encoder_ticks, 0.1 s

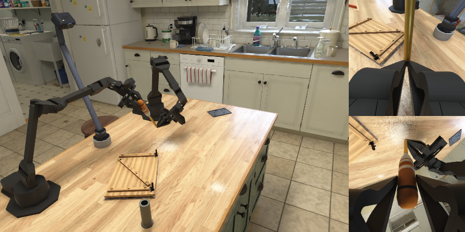R joints 80 22 63 -40 64 86, 274 68 274, 66 38 -65, -18 92 36, 31. L joints 28 14 108 59 73 62, 316 142 127, -41 -71 -57, -87 49 0, 2. Camera 1051 -849 784, -48 76 -44, 86 51 -5
2959,2301,2766,1591,2781,3027,31,2372,2209,3277,2719,2880,2757,2

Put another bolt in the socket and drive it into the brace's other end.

2957,2290,2786,1591,2760,3012,27,2372,2209,3277,2718,2879,2759,0
